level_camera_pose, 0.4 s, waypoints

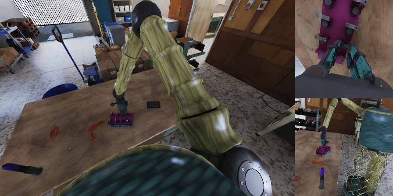R -213 735 519, 0 100 0, -2 0 100, 30. Base. Head -27 47. Camera 1616, 0 73 68, 100 0 0
R447684380500600500498500600030 B500500500 E500500

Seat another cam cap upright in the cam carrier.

R447685380500600500498500600027
